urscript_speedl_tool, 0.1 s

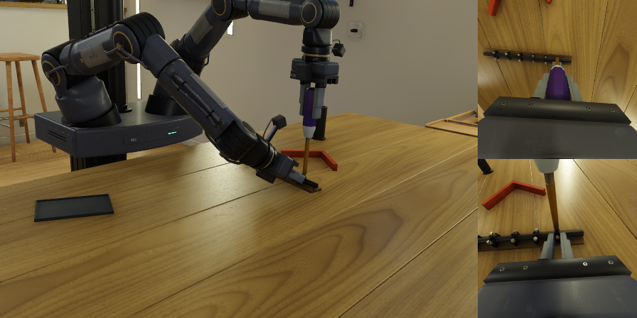R 159 373 1059, 68 53 51, 60 0 -80, 11. L 180 213 1075, 0 100 0, 60 0 -80, 31. Base. Camera 397, 1 30 95, 100 -5 0

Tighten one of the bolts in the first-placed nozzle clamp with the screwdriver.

speedl(in_tool([0.000, 0.000, 0.000, 0.00, 0.00, 0.00]), a=5) # right
rq_move(236) # right
speedl(in_tool([-0.001, -0.002, 0.007, 0.00, 0.00, 0.00]), a=5) # left
rq_move(255) # left
set_base([0.000, 0.000, 0.00])
